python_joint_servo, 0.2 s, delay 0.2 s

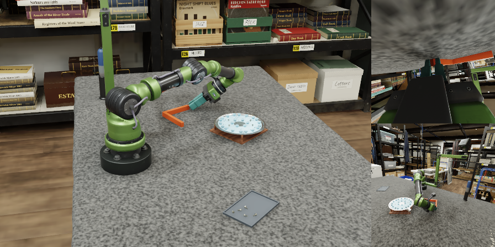R joints -29 79 23 36 -28 125 6, 317 390 780, -77 14 -62, -18 -98 0, 13. Camera -90 -1337 1534, 19 88 -43, 98 -21 1
arm.servo_j([-0.514, 1.377, 0.398, 0.636, -0.487, 2.189, 0.099])
arm.gripper.move(0.013)

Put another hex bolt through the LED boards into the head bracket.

arm.gripper.move(0.005)
